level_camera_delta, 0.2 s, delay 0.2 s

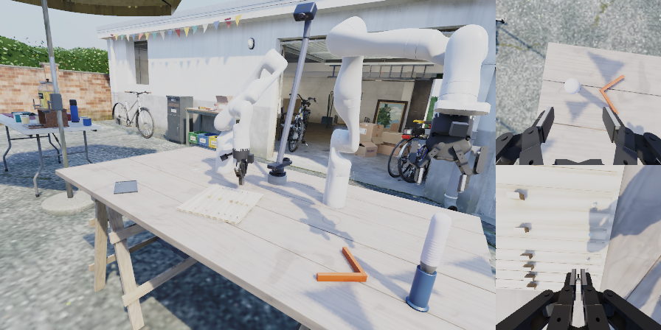R -5 386 1111, 7 100 -3, 29 0 96, 6. L 441 169 556, -16 94 -30, -87 0 49, 71. Camera 466, 2 27 96, 100 -6 0

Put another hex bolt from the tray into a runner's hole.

R543512501497500488494 L500500500
